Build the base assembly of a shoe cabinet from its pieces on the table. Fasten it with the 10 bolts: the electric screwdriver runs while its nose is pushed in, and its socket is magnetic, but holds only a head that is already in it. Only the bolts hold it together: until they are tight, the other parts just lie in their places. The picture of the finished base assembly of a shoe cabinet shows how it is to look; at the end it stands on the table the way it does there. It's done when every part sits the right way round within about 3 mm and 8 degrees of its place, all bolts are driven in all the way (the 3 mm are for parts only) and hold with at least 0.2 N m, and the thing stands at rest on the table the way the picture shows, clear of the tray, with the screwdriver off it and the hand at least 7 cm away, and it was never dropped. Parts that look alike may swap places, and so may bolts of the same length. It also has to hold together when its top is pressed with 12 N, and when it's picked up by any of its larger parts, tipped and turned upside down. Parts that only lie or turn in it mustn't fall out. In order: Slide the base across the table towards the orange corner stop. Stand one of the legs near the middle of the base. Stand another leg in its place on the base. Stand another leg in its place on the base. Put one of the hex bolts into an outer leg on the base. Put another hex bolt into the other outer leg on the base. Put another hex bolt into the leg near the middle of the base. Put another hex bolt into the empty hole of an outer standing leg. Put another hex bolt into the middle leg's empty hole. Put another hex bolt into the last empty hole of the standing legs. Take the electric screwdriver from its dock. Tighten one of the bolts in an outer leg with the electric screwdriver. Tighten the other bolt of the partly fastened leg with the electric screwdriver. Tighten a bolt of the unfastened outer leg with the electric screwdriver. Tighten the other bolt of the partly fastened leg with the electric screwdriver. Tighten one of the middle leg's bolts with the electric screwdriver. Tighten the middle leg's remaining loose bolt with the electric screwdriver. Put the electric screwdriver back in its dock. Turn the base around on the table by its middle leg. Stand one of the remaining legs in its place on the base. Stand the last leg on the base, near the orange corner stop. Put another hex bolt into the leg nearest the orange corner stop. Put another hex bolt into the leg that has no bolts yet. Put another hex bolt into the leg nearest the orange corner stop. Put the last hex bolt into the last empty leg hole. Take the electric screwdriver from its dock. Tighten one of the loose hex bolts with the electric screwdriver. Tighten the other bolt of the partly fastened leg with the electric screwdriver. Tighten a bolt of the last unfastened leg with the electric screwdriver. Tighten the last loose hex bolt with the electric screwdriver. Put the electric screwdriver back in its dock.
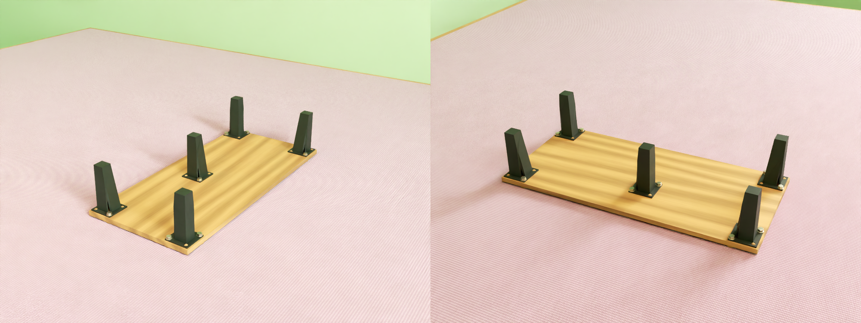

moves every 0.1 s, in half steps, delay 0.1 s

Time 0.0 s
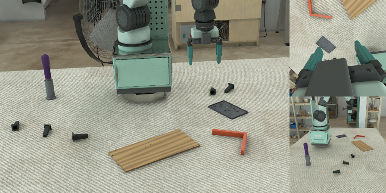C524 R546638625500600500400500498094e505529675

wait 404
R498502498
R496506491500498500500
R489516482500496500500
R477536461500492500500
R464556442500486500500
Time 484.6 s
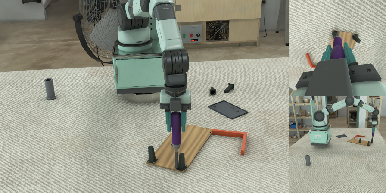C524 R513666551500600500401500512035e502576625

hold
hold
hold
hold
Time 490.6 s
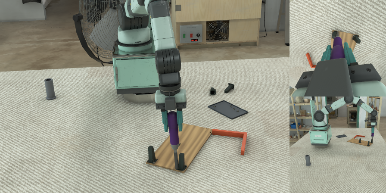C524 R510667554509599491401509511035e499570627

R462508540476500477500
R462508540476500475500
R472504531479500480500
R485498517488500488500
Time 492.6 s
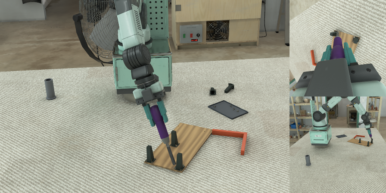C524 R501666562529590469406533506035e472553635

hold
hold
hold
hold
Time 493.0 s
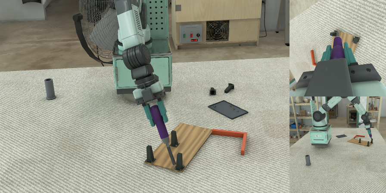C524 R501666562529590469406533506035e472553635

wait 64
R496488499
R492472499
R488460500
R487458502
R487462502
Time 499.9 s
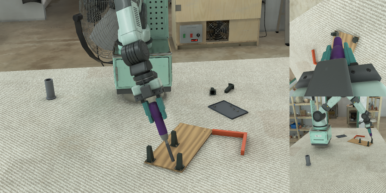C524 R500662562529590468406533506035e472551638

R488462500
R490466500
R494470499
R502470498
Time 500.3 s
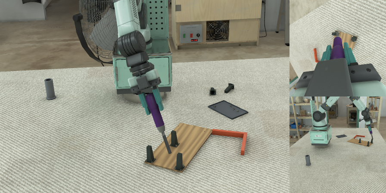C524 R497654562529590468406533506035e471547641

R507462495502500500500
R522464490507500507500
R541482485514500513500
R565494480519500518500
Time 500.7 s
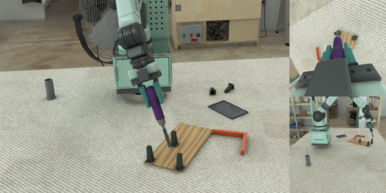C524 R499648561528592470405531507035e475544643

R574502475524500523500
R580508474526500525500
R572518475524500525500
R559532479520500522500
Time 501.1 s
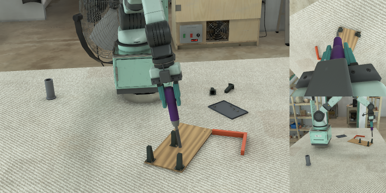C524 R513648557513598487402515511035e494553637

R544548482517500517500
R521558488510500510500
R502556490506500503500
R493540493
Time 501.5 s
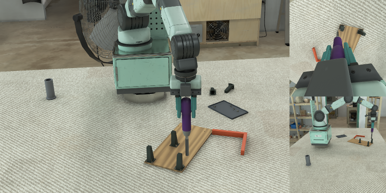C524 R522657553501600499401501512035e504570629

R494524497500500500500
R498508498
hold
hold
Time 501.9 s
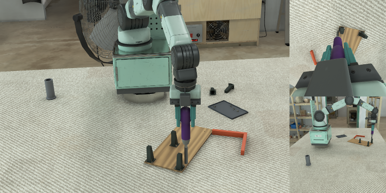C524 R521663552501600500401501512035e504574627

hold
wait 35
R497500504
R493502507
R490502508
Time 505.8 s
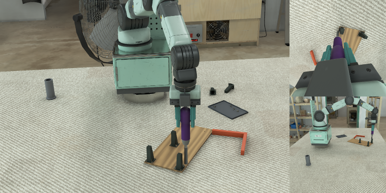C524 R521663553501600500401501512035e504574627

R490502508
R493502505
R498504500
R500504498
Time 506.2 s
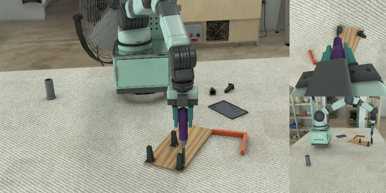C524 R519664554501600500401501511035e503572627

R500504500
R500502500
R500502500
R500502500
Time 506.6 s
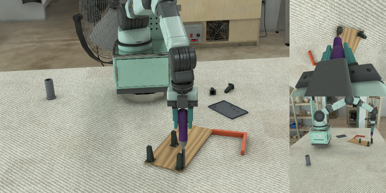C524 R519665554501600500401501512035e503573627

R500502500
R500498500
hold
hold
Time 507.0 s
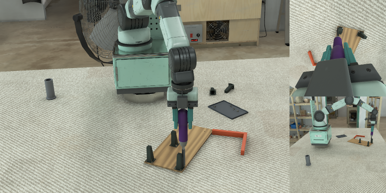C524 R519665554501600500401501512035e503573627

hold
hold
hold
hold
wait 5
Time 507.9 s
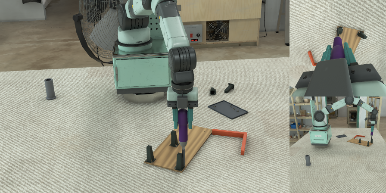C524 R519665554501600500401501512035e503573627

hold
hold
hold
R502500498
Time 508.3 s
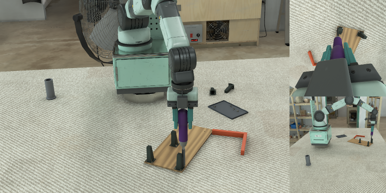C524 R519665554501600500401501512035e503573627

hold
hold
R500502498
R500504498
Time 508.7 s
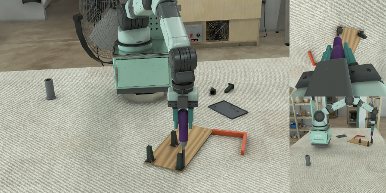C524 R519665554500600500401500512035e504574627

hold
R500506500
hold
R500508500
hold
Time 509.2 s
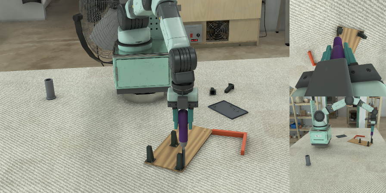C524 R519666554500600500401500512035e504574627

R500508500
R500508500
R500510500
R500510500
R500510500
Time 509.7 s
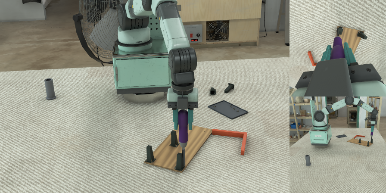C524 R519666554500600500401500512035e504574627

R500510500
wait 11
R500510500
hold
R500512500
hold
hold
hold
R500514502
hold
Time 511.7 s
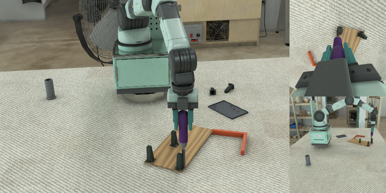C524 R519666554500600500401500512035e504574626

hold
hold
R500516500
hold
hold
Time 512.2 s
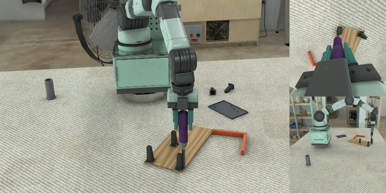C524 R519666554500600500401500511035e504574626

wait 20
R500514500
R502506500
R502498500
R500492500
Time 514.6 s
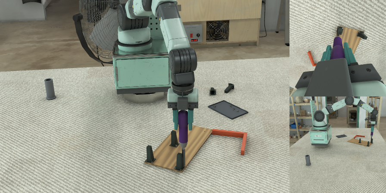C524 R519666554500600500401500512035e504574626

R498492500
R498488500
R502484498
R507484495
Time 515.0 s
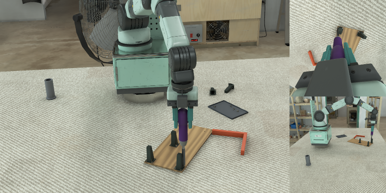C524 R519664554501600500401501512035e503573627

R512486492
R507492493
hold
hold
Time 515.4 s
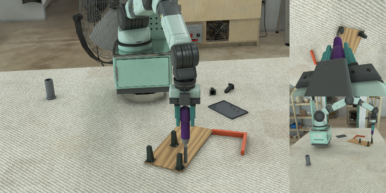C524 R521662552501600500401501512035e504574627

hold
hold
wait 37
R495502513
R491508529
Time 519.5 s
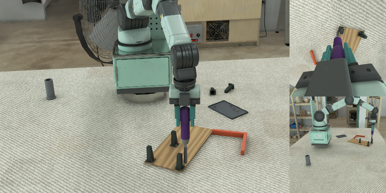C524 R521663552501600500401501512035e504574627

R491512529
R495512515
R499510504
R500504498
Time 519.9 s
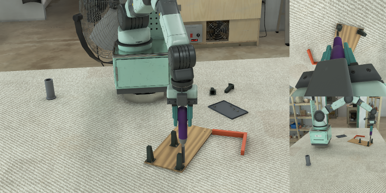C524 R519665557501600500401501512035e504570629

R501500496
R499500494
R499500494
R499498496
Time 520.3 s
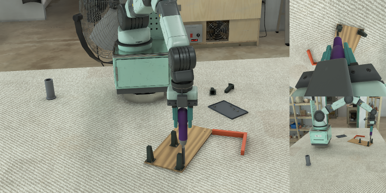C524 R519666556501600500401501512035e504571628

R501496496
hold
R500494502
R501488504
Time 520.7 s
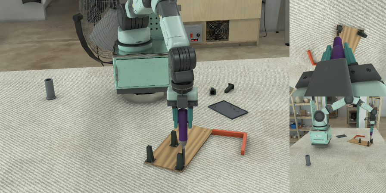C524 R519666556501600500401501512035e504572628

R505480495
R510480479
R509486475
hold
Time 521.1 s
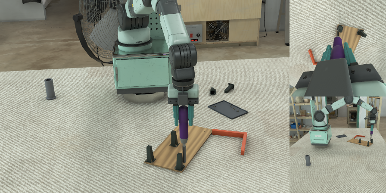C524 R520663554501600500401501512035e504572628

hold
hold
hold
hold
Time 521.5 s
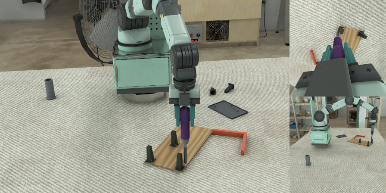C524 R521663553501600500401501512035e504573627

hold
hold
hold
hold
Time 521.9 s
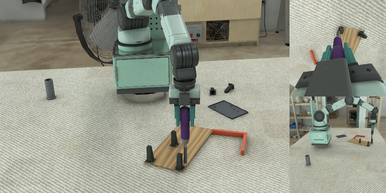C524 R521663553501600500401501512035e504573627

hold
hold
hold
hold
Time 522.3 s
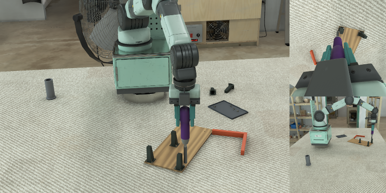C524 R521663553501600500401501512035e504573627

hold
hold
hold
hold
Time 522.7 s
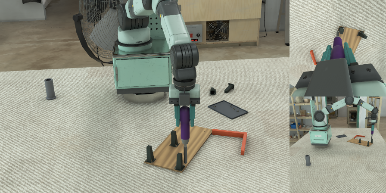C524 R521663553501600500401501512035e504573627

hold
hold
hold
hold
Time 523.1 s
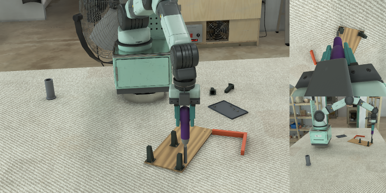C524 R521663553501600500401501512035e504573627

hold
hold
hold
hold
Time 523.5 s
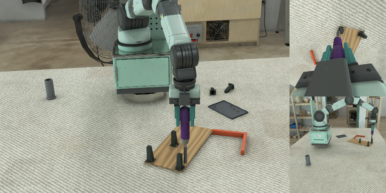C524 R521663553501600500401501512035e504573627

hold
hold
hold
hold
